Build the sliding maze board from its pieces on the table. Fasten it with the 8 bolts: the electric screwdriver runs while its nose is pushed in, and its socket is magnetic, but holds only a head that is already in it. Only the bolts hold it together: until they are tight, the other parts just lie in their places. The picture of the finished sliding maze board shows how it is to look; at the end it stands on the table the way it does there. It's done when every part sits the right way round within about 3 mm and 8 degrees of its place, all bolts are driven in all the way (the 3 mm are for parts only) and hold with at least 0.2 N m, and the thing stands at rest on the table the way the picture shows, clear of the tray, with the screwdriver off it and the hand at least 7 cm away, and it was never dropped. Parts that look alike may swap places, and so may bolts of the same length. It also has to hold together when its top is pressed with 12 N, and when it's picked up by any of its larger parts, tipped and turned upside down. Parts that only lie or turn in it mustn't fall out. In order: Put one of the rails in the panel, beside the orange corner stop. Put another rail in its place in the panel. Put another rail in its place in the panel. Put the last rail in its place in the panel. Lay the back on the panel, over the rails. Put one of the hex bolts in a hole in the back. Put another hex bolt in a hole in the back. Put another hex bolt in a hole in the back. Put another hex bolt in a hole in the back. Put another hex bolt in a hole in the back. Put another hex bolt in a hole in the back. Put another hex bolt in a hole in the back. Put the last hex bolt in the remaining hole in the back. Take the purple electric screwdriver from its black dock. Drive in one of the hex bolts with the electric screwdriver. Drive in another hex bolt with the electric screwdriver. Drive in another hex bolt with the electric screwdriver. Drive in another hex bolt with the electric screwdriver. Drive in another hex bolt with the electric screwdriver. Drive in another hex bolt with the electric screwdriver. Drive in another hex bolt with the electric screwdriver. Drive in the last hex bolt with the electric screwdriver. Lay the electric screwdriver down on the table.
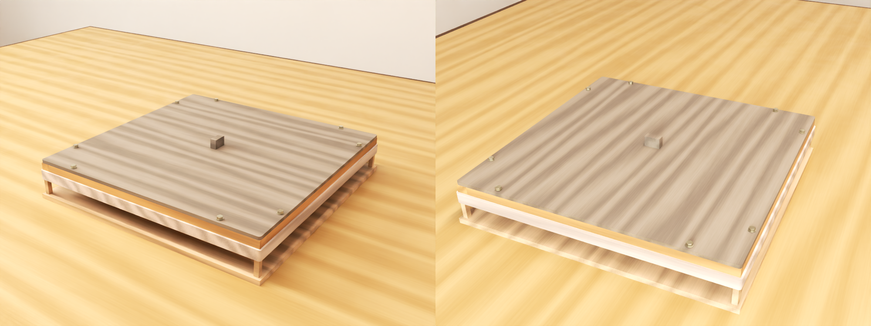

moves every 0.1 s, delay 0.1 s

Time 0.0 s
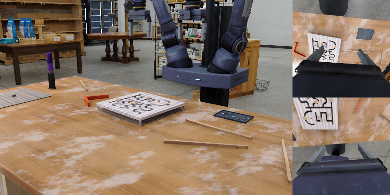C516 R490529634500600500423500563110e509459709 L550529581500600500578500437110e620458614

R501499501 L501499501
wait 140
L501501499500500500460
L503507494499500501460
L505514487498500501460
L508522480498500502500
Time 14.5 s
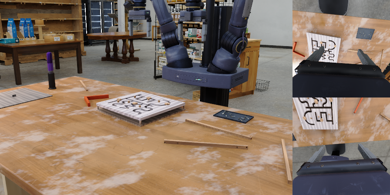C516 R490529634500600500423500563110e509459709 L551532578500600499578500437104e620458614

L510528474497500503460
L511533469496501504460
L511535466495501505460
L512536463494500505466
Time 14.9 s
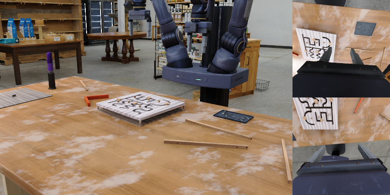C516 R490529634500600500423500563110e510459709 L555546565494600494577501436046e620459610

L512536463493500505500
L511536464493501506500
L511537464493501506500
L511537463493500506500
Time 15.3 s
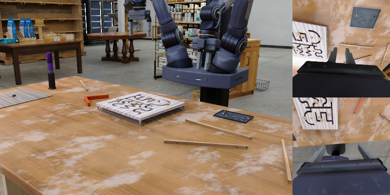C516 R490529634500600500423500563110e510459709 L560563548486598485577501436026e617463603

L511536464493500505500
L512537464493501505500
L511537465494501505500
L511536465494500505500
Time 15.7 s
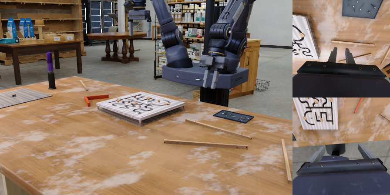C516 R490529634500600500423500563110e510459709 L565579533479595476576500435026e614470591

L510534466494500505500
L509530471495500504500
L508525474496500503500
L506519479497500502500
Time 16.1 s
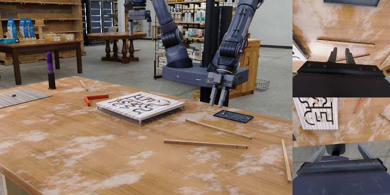C516 R490529634500600500423500563110e510459709 L569593519474592470576500435026e616481580

R500500501 L505515484498500502500
L503508492
hold
hold
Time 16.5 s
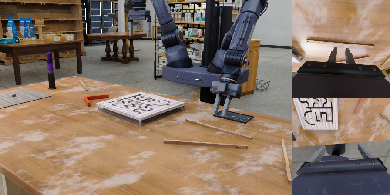C516 R490529634500600500423500563110e509459709 L571598515472591468576501435026e617486576

L500499501
hold
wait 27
L502499499502497500500
L504500495505490501500
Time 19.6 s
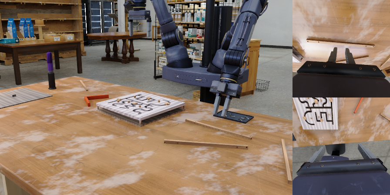C516 R490529634500600500423500563110e510459709 L571598515472591469576501435026e617486576

L505501493507485502500
L505502494508484502500
L505501495508484502500
L505500495508483502500
